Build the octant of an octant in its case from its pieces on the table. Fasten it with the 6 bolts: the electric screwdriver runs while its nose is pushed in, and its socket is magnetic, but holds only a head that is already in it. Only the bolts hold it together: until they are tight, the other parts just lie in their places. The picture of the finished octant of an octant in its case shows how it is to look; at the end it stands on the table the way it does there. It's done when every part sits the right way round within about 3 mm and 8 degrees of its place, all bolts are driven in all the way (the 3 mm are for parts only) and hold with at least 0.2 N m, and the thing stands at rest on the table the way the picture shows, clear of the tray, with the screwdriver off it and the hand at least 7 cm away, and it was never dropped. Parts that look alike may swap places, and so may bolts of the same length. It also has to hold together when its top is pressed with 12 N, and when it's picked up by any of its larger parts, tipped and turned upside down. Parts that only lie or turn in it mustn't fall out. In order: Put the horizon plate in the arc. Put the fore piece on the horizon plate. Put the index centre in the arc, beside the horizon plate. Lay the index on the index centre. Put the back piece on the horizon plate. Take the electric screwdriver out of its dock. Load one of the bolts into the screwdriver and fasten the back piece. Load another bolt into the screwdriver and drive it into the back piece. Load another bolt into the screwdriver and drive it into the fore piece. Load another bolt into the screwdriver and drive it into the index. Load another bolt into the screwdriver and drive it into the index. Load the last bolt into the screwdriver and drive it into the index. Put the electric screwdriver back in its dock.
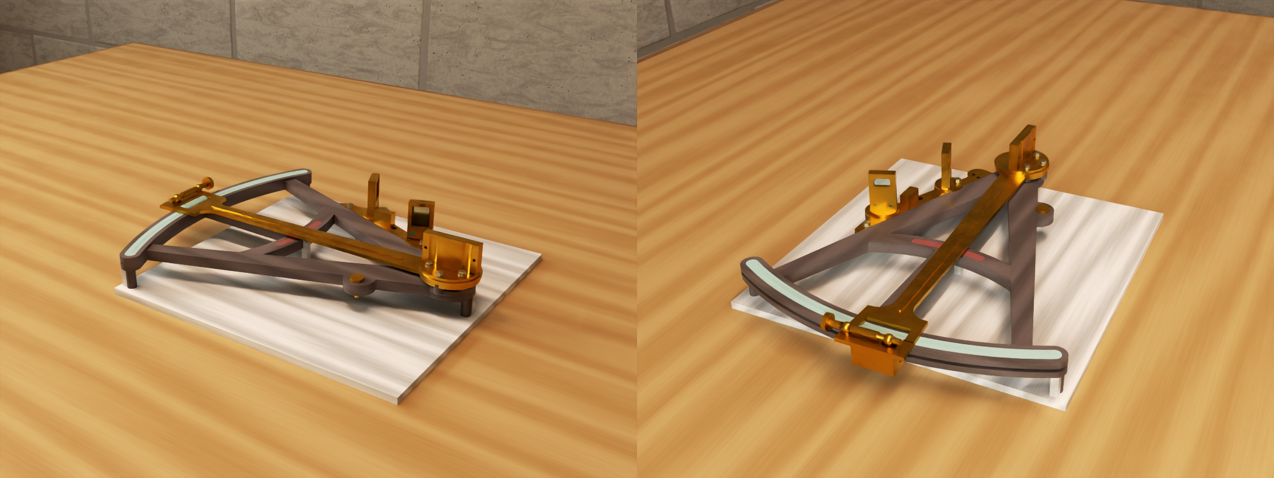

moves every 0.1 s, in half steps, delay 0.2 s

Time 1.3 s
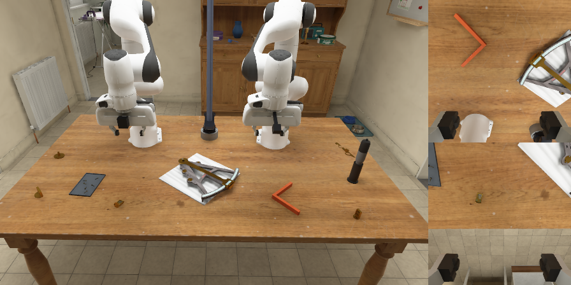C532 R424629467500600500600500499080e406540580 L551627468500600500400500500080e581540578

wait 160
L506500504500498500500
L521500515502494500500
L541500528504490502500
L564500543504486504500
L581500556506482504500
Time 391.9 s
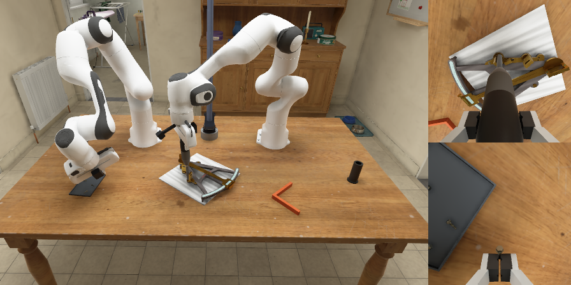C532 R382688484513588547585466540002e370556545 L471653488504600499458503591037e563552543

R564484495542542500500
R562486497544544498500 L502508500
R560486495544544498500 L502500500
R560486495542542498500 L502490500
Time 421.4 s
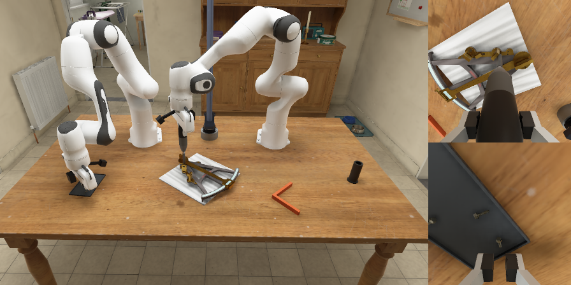C532 R364697474500600500571500430012e377556541 L467649507499600496458503591037e564546557

hold
hold
hold
hold
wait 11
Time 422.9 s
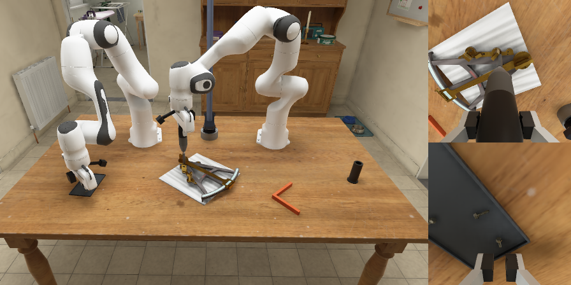C532 R364697474500600500571500430012e377556541 L467649507499600496458503591037e564546557

hold
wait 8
L500498498
L500500498
L502504498502500500500
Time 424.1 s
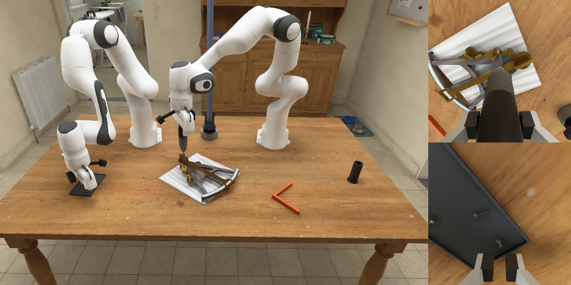C532 R364697474500600500571500430012e377556541 L467649507499600496458503591037e564546557

L500506498
L500506498
hold
hold
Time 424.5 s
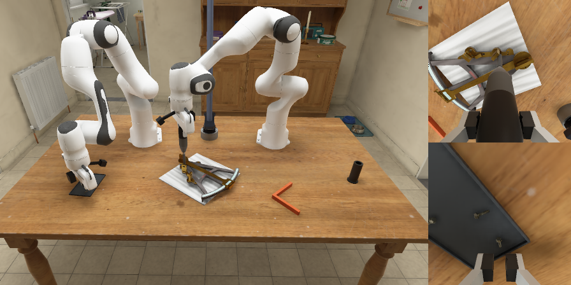C532 R364697474499600500571500430012e377556541 L467649507499600498458502591037e564547556

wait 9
L500502500
L500502502
L502502502
hold
L502500498
hold
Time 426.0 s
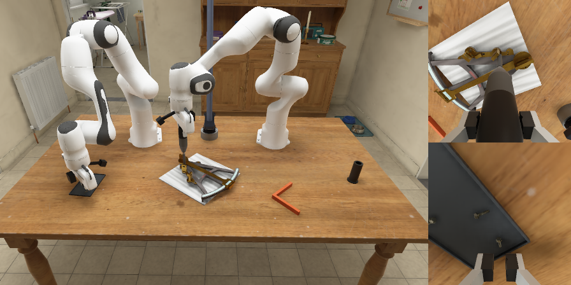C532 R364697474500600500571500430012e377556541 L467649507499600497458502591037e564547556

L500500496
L496500496
L496500498
L496500502
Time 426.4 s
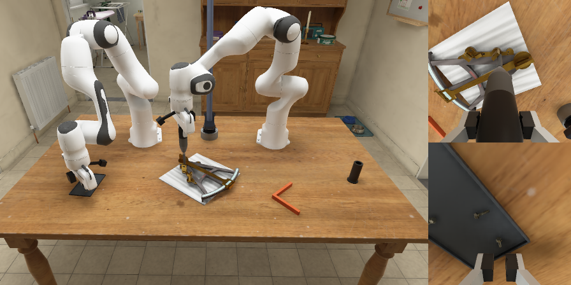C532 R364697474500600500571500430012e377556541 L467649506499600498458502591037e564547556

L498500504
L498500504
L500500504
L500500504
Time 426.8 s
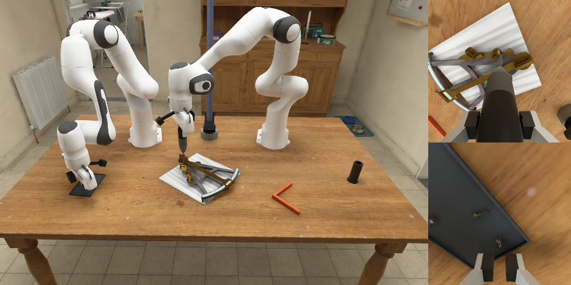C532 R364697474499600500571500430012e377556541 L466649507499600497458502591037e563547555

L500498500
L500498498
L500500498
L500502500
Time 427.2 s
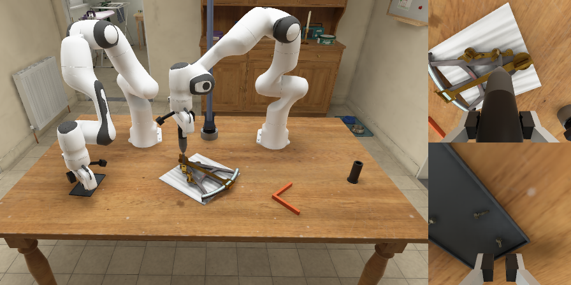C532 R364697474500600500571500430012e377556541 L466650507499600497458502591037e563547556

L500502500
L500502500
hold
L500502500498500502500
